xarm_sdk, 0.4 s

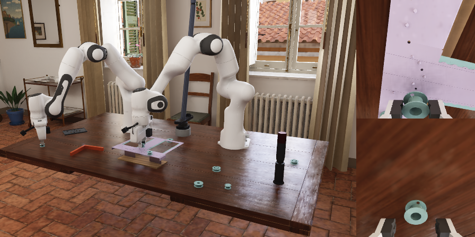R 563 -660 33, 0 0 -100, -57 -82 0, 44. L 501 19 104, 0 0 -100, -98 -18 0, 27. Camera 1797 916 669, -85 -45 -27, -46 89 -1
right.set_servo_cartesian([563.3, -659.8, 33.5, -179.9, -0.1, -35.1])
right.set_gripper_position(472)
left.set_servo_cartesian([501.0, 19.2, 103.6, 179.8, 0.1, -79.5])
left.set_gripper_position(291)

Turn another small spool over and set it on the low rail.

right.set_servo_cartesian([562.8, -659.2, 33.7, -179.8, -0.1, -50.4])
left.set_servo_cartesian([500.8, 19.3, 88.3, 179.8, 0.0, -79.5])
left.set_gripper_position(240)
